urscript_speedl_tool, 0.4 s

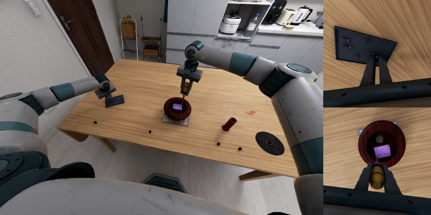R 150 482 512, -1 100 0, -85 0 53, 29. L -427 647 600, -26 93 26, -70 0 -71, 10. Base. Camera 1425, 0 78 63, 100 0 0

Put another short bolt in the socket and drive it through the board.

speedl(in_tool([0.000, 0.000, 0.000, 0.00, 0.00, 0.00]), a=5) # right
rq_move(216) # right
speedl(in_tool([-0.014, 0.001, 0.013, 0.01, 0.66, -0.01]), a=5) # left
rq_move(235) # left
set_base([0.000, 0.000, 0.000])
